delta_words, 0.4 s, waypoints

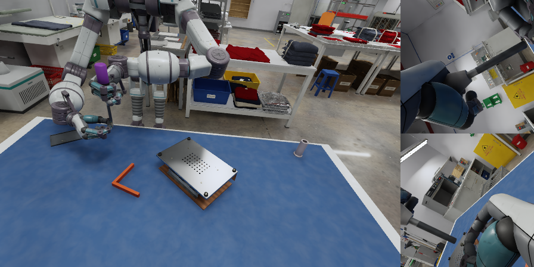R -306 478 640, 98 1 17, 17 11 -98, 0, tips 24 49 133, 28 64 136, 9 55 83. L -250 316 593, 70 2 -72, 71 9 69, 0, tips 48 -74 129, 29 -47 85, 8 -47 83. Base. Camera 1461, 6 60 80, 100 -10 0

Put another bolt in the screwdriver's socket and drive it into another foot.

R right 1 up 2 tipaway 2 cw 3t500504498i500497499m500500500 L down 3 away 1 ccw 1 tipleft 1t498496498i502490486m500490489 B500500500
